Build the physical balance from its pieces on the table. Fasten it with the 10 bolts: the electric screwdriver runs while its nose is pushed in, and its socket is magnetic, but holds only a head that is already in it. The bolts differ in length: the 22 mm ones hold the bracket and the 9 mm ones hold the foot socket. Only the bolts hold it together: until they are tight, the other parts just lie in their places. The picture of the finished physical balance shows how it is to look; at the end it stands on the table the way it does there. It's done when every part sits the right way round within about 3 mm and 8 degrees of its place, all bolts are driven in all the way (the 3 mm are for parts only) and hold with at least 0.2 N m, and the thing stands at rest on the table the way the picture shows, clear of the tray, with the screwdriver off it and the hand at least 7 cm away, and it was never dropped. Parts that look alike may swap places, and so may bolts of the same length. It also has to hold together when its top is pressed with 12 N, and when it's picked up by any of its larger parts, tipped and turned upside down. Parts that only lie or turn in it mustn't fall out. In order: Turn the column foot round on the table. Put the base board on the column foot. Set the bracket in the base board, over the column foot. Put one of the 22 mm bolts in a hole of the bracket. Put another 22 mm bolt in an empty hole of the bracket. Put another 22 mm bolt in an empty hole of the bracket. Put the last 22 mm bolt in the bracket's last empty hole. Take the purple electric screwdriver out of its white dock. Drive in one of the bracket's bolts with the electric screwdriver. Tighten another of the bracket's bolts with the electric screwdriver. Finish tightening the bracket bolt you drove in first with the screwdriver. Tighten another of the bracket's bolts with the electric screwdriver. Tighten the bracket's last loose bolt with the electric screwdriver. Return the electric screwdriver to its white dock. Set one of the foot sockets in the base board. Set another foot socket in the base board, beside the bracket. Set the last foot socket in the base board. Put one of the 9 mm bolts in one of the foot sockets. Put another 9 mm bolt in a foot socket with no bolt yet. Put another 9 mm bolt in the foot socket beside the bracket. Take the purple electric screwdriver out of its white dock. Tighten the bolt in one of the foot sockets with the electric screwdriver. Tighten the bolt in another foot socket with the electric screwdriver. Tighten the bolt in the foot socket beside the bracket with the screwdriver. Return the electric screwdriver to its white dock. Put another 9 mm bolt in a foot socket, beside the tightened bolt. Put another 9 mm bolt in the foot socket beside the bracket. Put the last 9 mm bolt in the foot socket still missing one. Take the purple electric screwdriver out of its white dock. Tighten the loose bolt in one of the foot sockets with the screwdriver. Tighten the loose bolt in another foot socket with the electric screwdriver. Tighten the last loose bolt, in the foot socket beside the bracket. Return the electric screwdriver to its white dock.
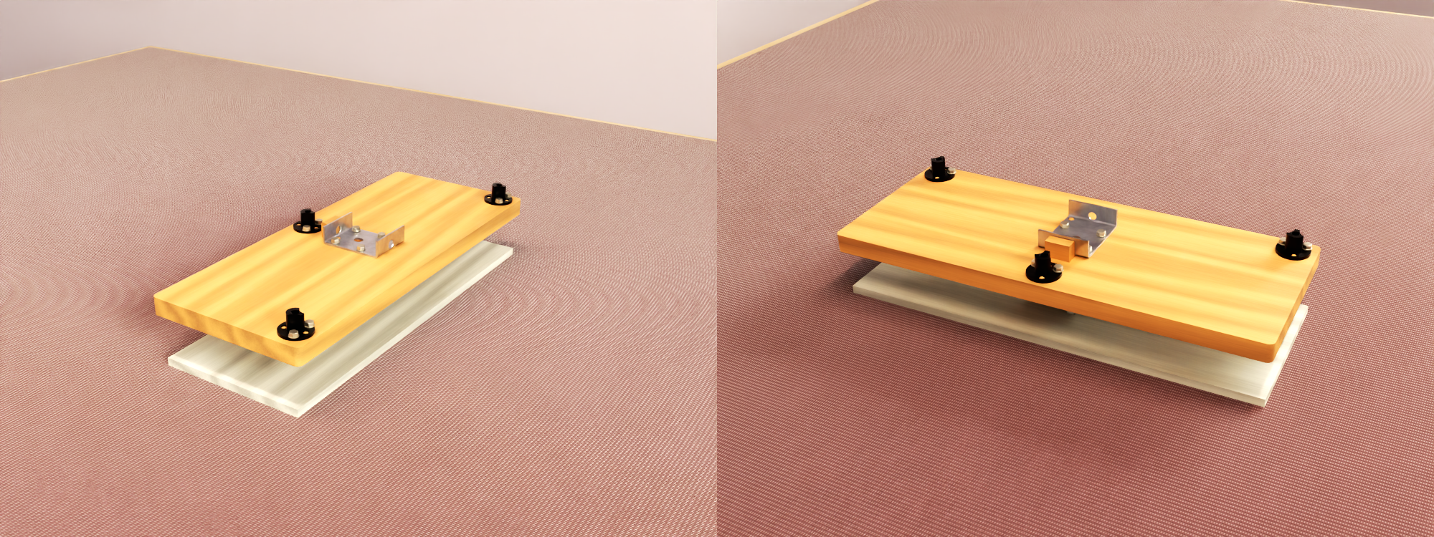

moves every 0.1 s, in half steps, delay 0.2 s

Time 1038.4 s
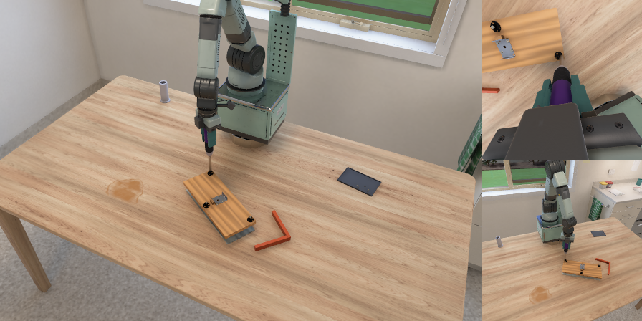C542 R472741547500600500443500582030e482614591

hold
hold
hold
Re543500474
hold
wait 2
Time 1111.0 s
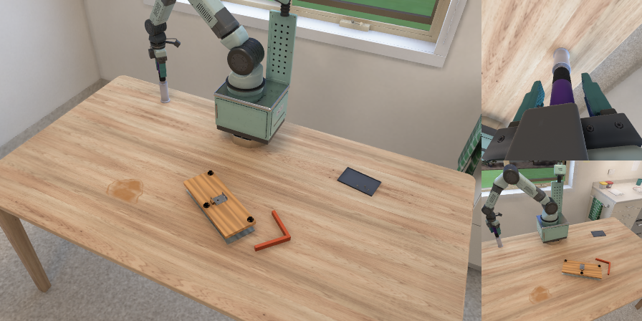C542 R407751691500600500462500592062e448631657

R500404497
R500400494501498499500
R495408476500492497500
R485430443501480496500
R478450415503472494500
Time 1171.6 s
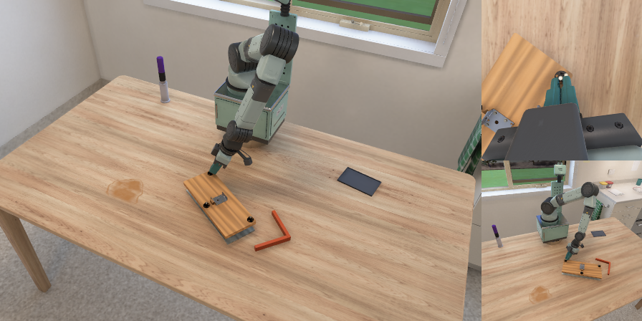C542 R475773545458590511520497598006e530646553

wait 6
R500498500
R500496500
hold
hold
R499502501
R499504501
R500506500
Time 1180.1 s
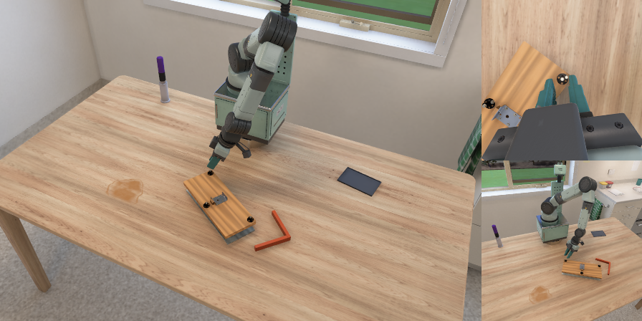C542 R473763545458590510518497598024e527637559

R429436527498494490505
R424444536498492487500
R420450543498490487505
R419458548499490489500
R419464550499492489505
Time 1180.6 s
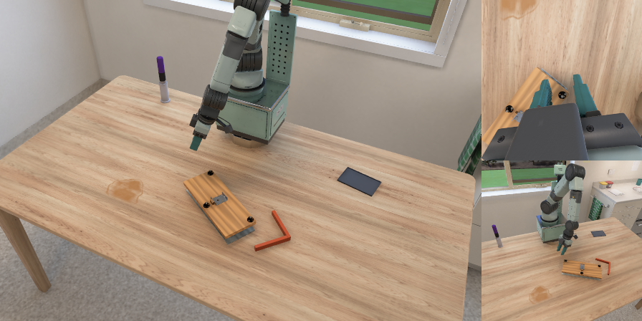C542 R456745551466594507512497599037e506619576

R419468556499492489500
R423470560498490490504
R425474564498490490500
R428476567499490489504
R430480574501490490500
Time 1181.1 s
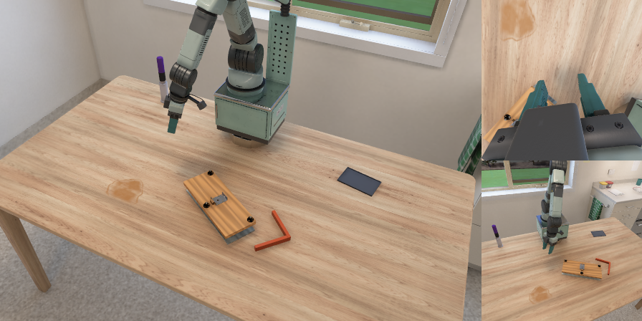C542 R435735565475597503503498600051e487612593

R434482578500490492500
R439484582500490492500
R442484588500490492500
R447486590501490493500
R452488591501490493500
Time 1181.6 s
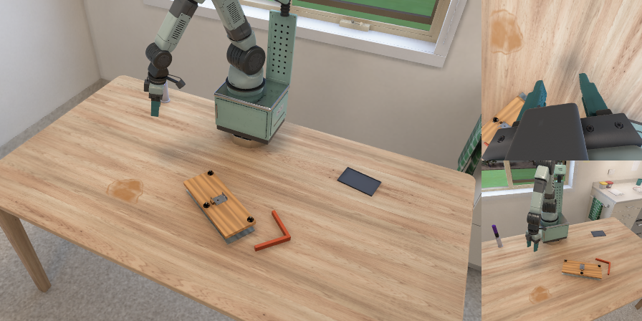C542 R418730584484599500494499600055e476611607

R456492595501492493500
R461492597501492493500
R465494598501490493500
R469496599503490494500
R475496602501490496500
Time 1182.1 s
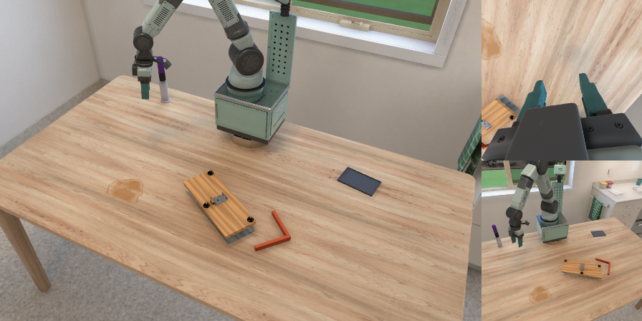C542 R405727609491600499486499599055e469612617

R481494604501490496500
R486496604501492496500
R491498608501492496500e485508549
R496498605501492496500
R502500605501492496500
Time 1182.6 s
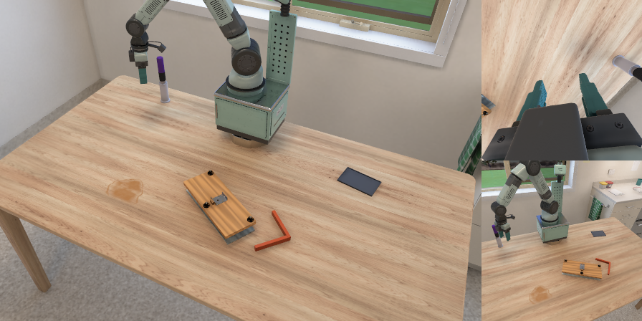C542 R399725635496600500477499597055e463614627

R507500602501490499500
R513502604501490499500
R518502605501492499500
R520504605500492497500
R522506601501492499500
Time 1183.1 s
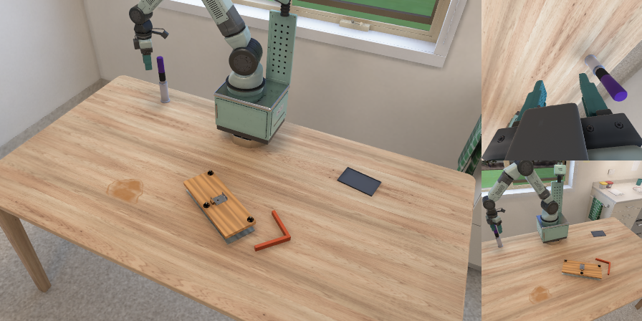C542 R400725663498600500469500595055e460616640

R525510594501492499500
R525512577
R519512553500496500500
R510508528
R503504511
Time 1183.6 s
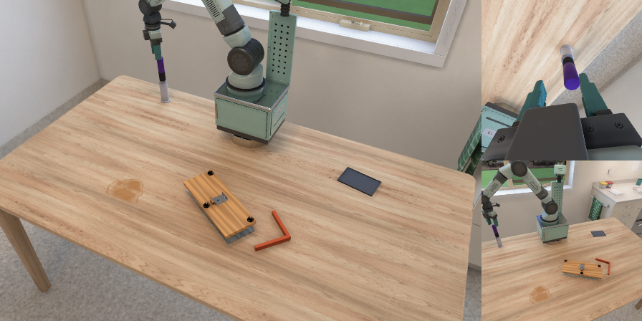C542 R406727688500600500463500593055e459620651

hold
hold
hold
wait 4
R500514500
R500536500
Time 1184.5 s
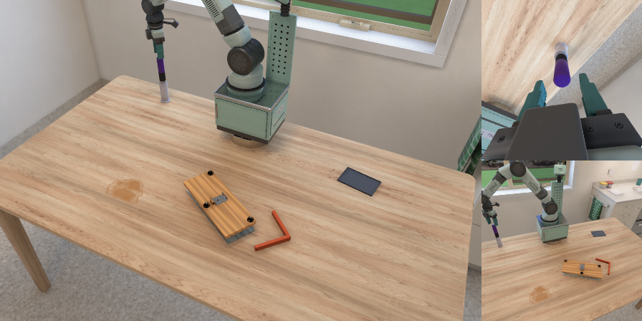C542 R407728691500600500462500592055e459620653

R501558499
R500570500
R501572501
R501570501
R501558501
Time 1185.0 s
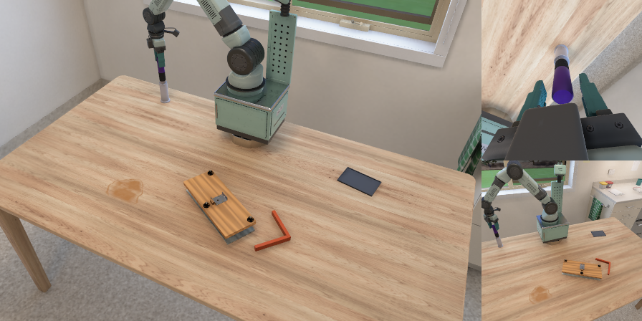C542 R407741691500600500462500592055e455625656

R501542501
R500522500
R500510500
hold
R500500500500500500460
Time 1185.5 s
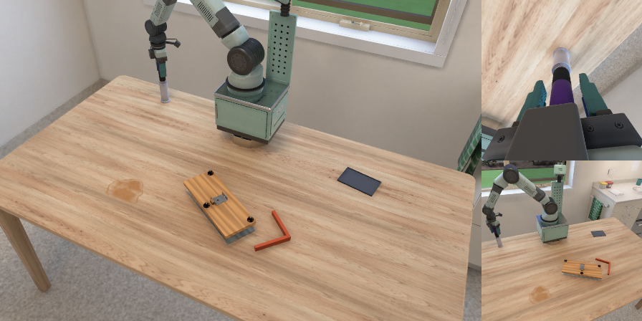C542 R407752692500600500462500592055e449631660

R500500500500500500460
R500500500500500500460
R500500500500500500460
R499500501500500500469
hold
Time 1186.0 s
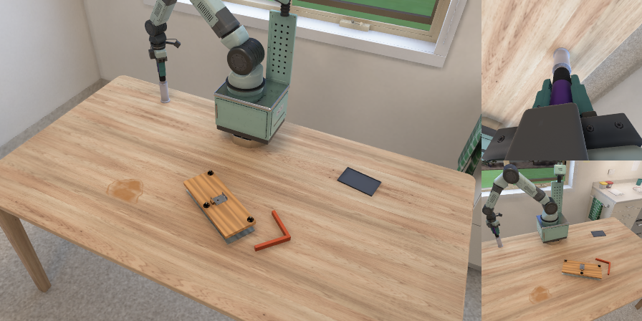C542 R407752691500600500462500592030e449631660

hold
hold
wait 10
R499488501
R499470501
R500440500
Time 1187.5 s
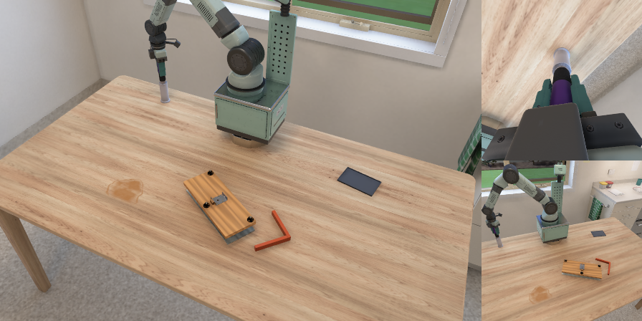C542 R407752691500600499462501592030e449631660

R500414500
R500398500
R500392500
R493400480500498500500
R482418451500496500500
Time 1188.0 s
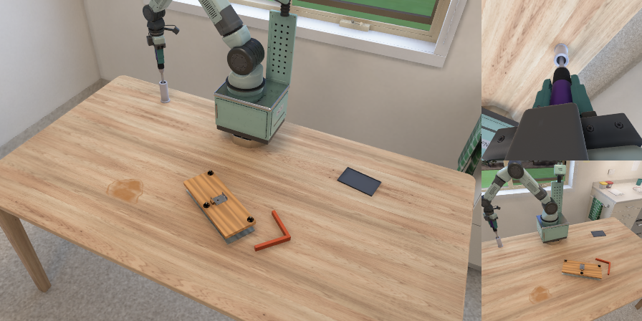C542 R407733692500600500462500592030e456623655

R474438425500494500500
R472456409500494500500
R474468401500494500500
R478476399500494500500
R481480393500492500500
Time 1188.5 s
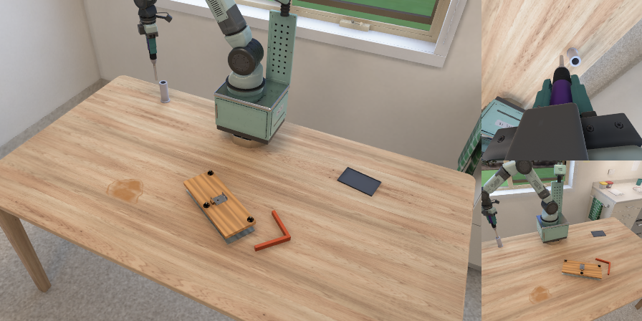C542 R402716675500600500458500591030e464615644

R485484394500492500500
R491484394499492499500
R498486393499492499500
R502488394500494500500
R508490393499494501500
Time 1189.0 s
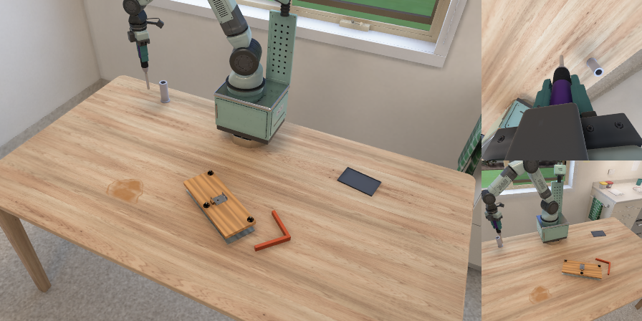C542 R398712648500600500452500588030e467612634

R515492395500492500500
R518492397500492500500
R522494396500492500500
R528494398497492500500
R535496399499492499500
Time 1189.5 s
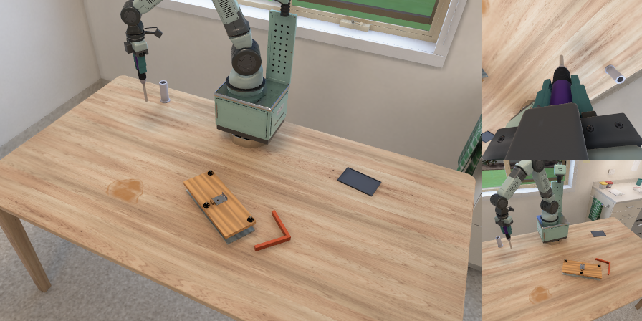C542 R402710620500600500446500584030e472610625

R541498402500492500500
R545500403500492500500
R548500406500492500500
R553502410500492500500
R560502411500492500500e516496488
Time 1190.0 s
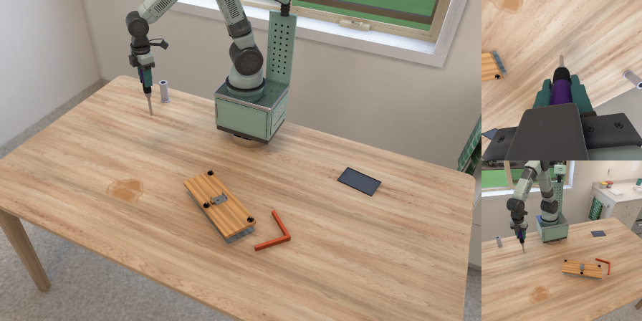C542 R412710594500600500441500580030e477608619

R564504415499490499500
R568506416499490499500
R573510420499492499500
R577510424500492500500
R582512431500492500500
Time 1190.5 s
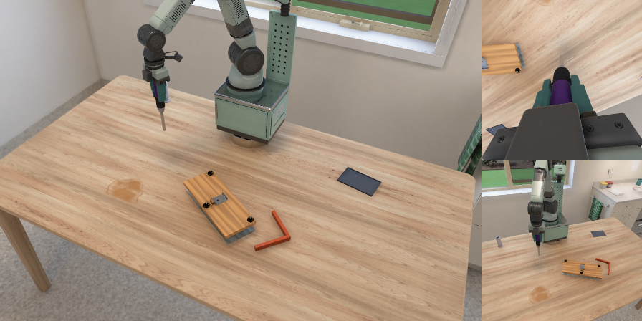C542 R429711572500600500434500575030e481608615

R585514434500490500500
R584520441500490500500
R587524447500492500500
R590530452499492499500
R591536456499492499500
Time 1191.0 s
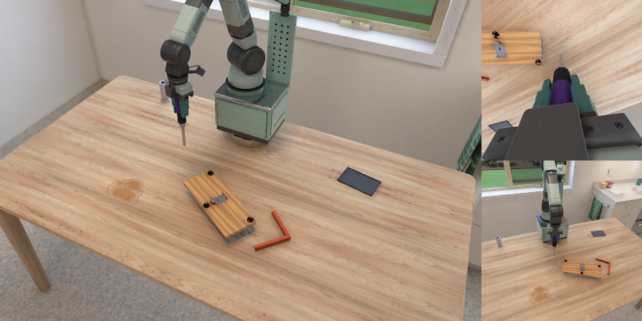C542 R450716555500600501428499570030e485607609

R582546467500492500500
R568556476500494500500
R545558487499496499500
R522550493
R506536497
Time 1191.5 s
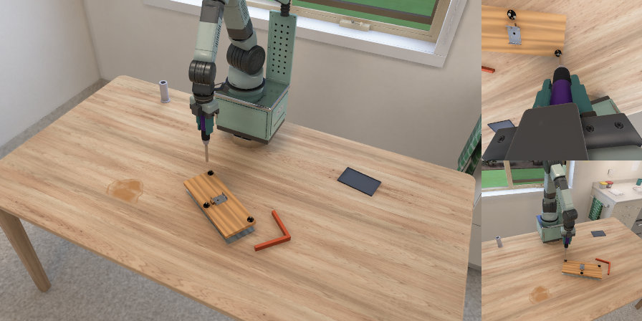C542 R471728546500600500424500565030e486609601

R500522500
R499512501
R499504501
hold
R500498500
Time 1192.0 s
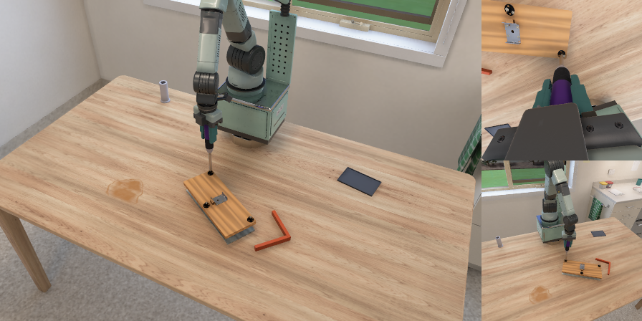C542 R473735545500600500424500565030e483612595

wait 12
R499500499
R499502499
R500504500
R500506500
R500506500
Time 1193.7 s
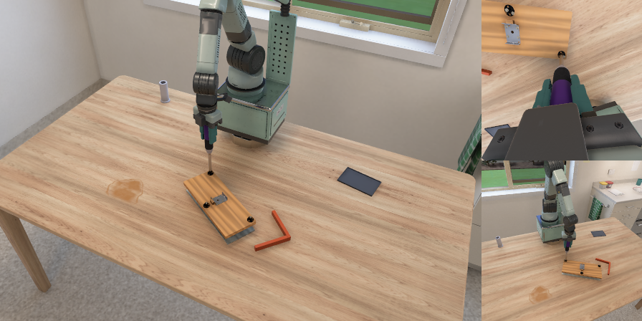C542 R472736545500600500424500565030e483613594

R500508500
R500510500
R500508500
hold
R500500503
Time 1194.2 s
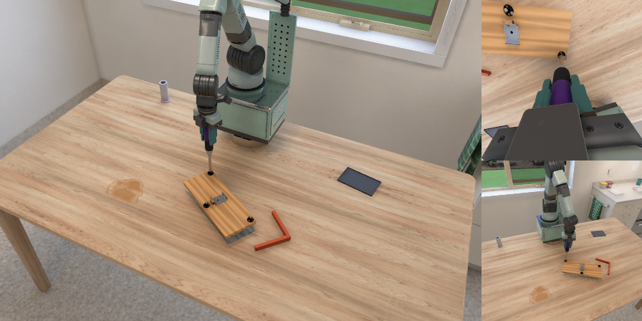C542 R472737545500600500424500565030e482613593

R500498503
hold
R500500500
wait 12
R500498500
R500492500
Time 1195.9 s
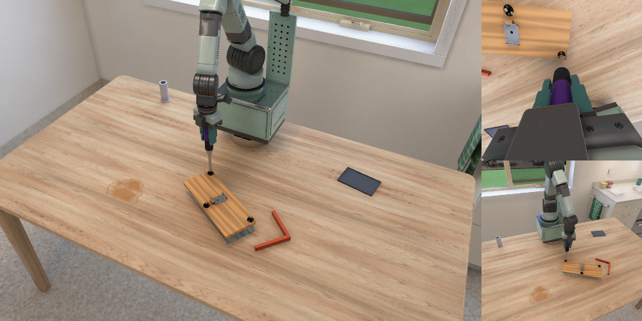C542 R472737545500600499424500565030e482613593

R500486500
R500484500
R500484500
R500486500
R501488499
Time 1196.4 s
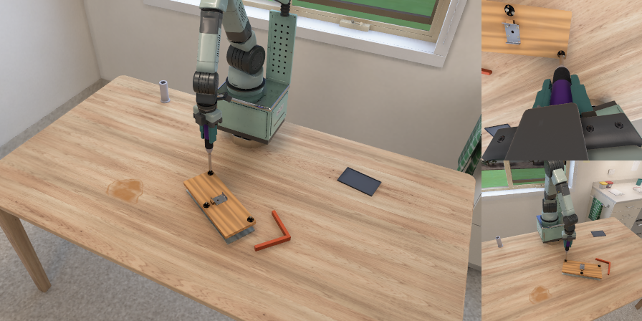C542 R472735545500600500424500565030e483612595

R506492497
R510496495
R511502494
R508508494
R504514498
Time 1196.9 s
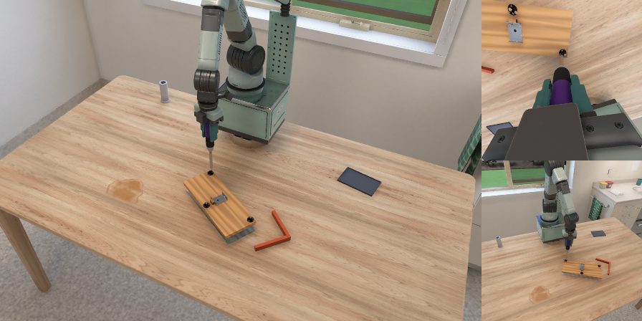C542 R474733544500600500424500565030e484611596

R503516500
R500514500
R500508500
R499502501
hold
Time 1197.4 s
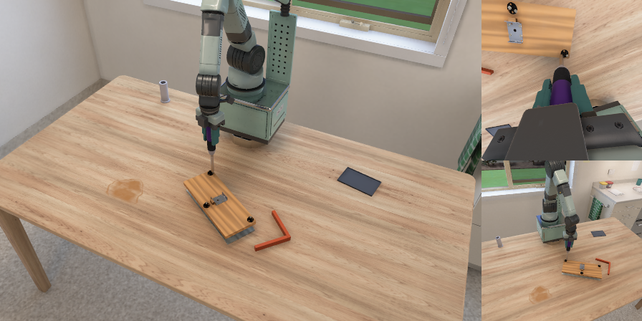C542 R474737544500600500424500565030e483613593

hold
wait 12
R499498499
R499500499
R500504500
R500506500
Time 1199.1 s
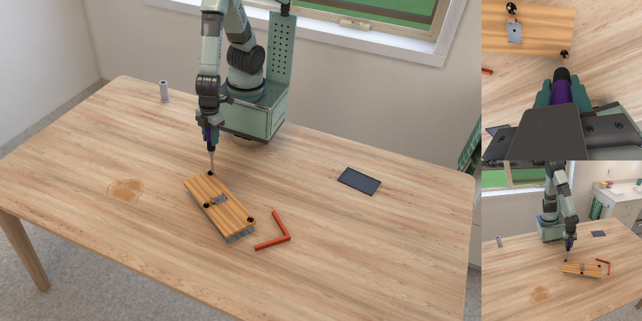C542 R474737544500600500424500565030e483613593

R500504500
R500504500
R500506500
hold
R501502499
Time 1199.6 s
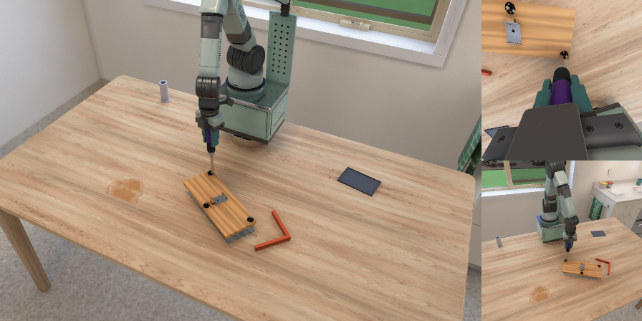C542 R474739544500600500424500565030e482614591

R500498500
hold
hold
hold
hold
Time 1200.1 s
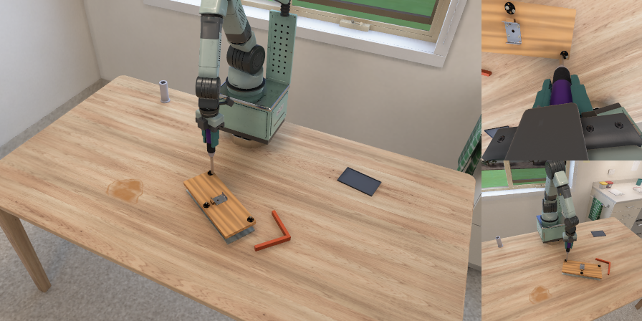C542 R474739544500600500424500565030e482614591

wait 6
R500496500
hold
R501498499
R501502499
R500504500
hold
R500498500
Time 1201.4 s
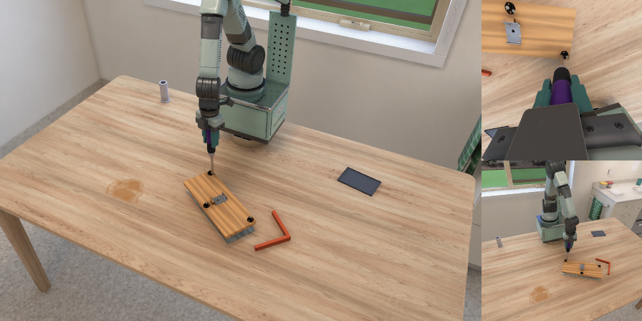C542 R474739544500600500424500565030e482614591

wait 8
R500500500
R500506500
R500512500
R500512500
R500510500
hold
